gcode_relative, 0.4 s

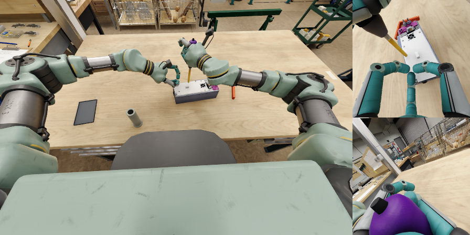R 636 -51 236, 86 50 -4, 20 -41 -89, 9, tips 0 0 136, -14 -8 56, 18 -12 84. L 548 -36 105, 11 -80 -58, -98 -19 7, 8, tips 0 12 133, 10 -6 132, -11 -6 133. Base. Camera 92 -3 537, 49 -2 -87, -5 -100 0

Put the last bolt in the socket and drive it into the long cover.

T1 G91 G1 X-0.1 Y-1.1 Z1.0 A0.0 B0.0 C0.0 S0.0
T1 M100 (thumb) 0.0 -0.9 0.2
T2 G91 G1 X0.0 Y0.0 Z0.0 A0.0 B0.0 C0.0 S8.1
